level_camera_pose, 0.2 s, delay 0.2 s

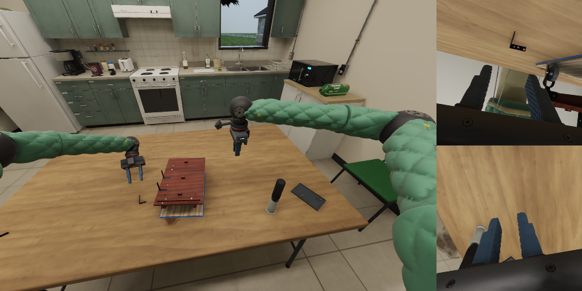R 84 439 544, 0 100 0, -16 0 99, 22. L -441 636 543, 28 58 -77, 94 0 35, 45. Base. Camera 1481, 0 60 80, 100 0 0
R521610386500600500484500599022 L390659386528558423594500535045 B500500500

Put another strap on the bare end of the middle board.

R521610386499600500484500599022 L390664384529558424594500535045
